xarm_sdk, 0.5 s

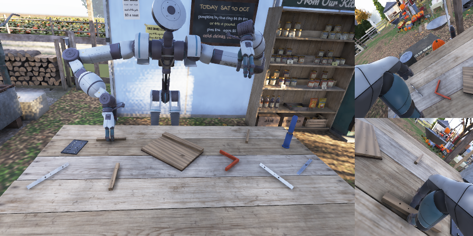R 498 -372 21, 0 0 -100, 100 6 0, 14, tips 22 39 154, 30 72 155, 5 73 155. L 560 410 500, 0 0 -100, -100 0 0, 119, tips 21 14 152, 30 -130 154, 6 -130 154. Base. Camera 1712 -74 750, -90 10 -43, 8 100 5
right.set_servo_cartesian([498.2, -372.4, 21.4, -179.9, 0.0, 93.6])
right.set_gripper_position(97)
right.move_thumb(21.6, 38.9, 153.5)
right.move_index(29.5, 72.5, 155.1)
right.move_middle(5.5, 73.3, 154.7)
left.set_servo_cartesian([560.1, 410.4, 500.0, 180.0, 0.0, -90.0])
left.set_gripper_position(850)
left.move_thumb(21.4, 13.5, 151.9)
left.move_index(29.9, -129.6, 153.6)
left.move_middle(5.8, -130.1, 154.5)
base.move(0.0, 0.0, 0.0)

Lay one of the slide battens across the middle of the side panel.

right.set_servo_cartesian([500.0, -372.1, 42.5, -179.8, 0.0, 93.9])
right.set_gripper_position(4)
right.move_thumb(23.4, 54.0, 149.1)
right.move_index(29.0, 61.8, 151.8)
right.move_middle(5.8, 68.0, 152.6)
left.set_servo_cartesian([560.1, 410.5, 499.9, 180.0, 0.0, -90.0])
